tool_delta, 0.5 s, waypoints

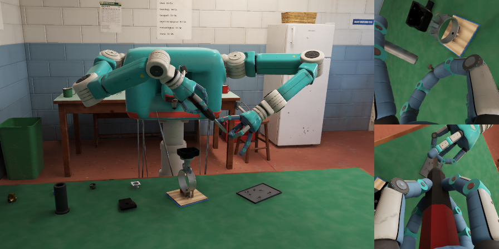R 51 242 1106, 65 68 34, 47 1 -89, 21, tips 0 -16 123, 17 0 123, 0 18 123, -18 0 122. L 161 369 1162, -78 58 -26, -19 17 97, 0, tips 0 5 111, 76 0 122, 0 -5 111, -75 0 122. Base. Camera 587, 0 27 96, 100 -1 0

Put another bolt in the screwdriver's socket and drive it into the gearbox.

R500500499500500500485t501521487i469504479m504468478r526504484 L507498502t500493495i501500500m500514487r500500500
